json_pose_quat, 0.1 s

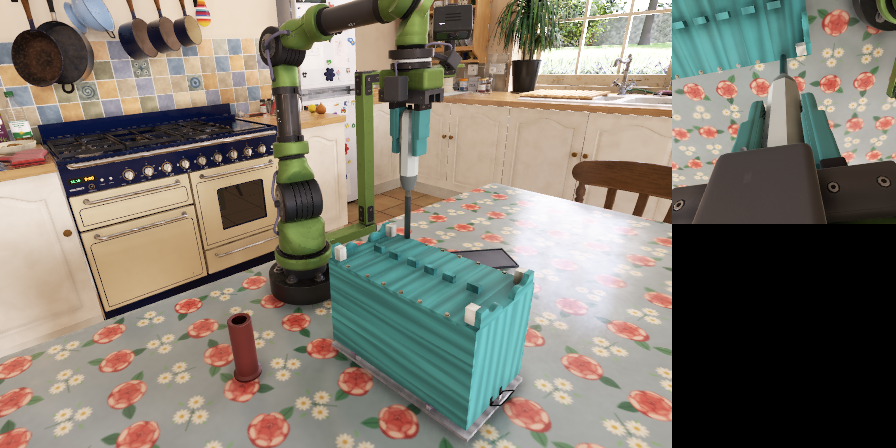R 245 80 353, 0 0 -100, -100 -10 0, 32. Camera 718 -415 500, -75 53 -39, 59 80 -5
{"arm": {"position": [0.245, 0.080, 0.353], "rotation": [0.001, -0.740, 0.672, -0.001], "gripper": 0.032}}

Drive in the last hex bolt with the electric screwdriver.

{"arm": {"position": [0.245, 0.076, 0.378], "rotation": [0.002, -0.740, 0.673, -0.001], "gripper": 0.000}}
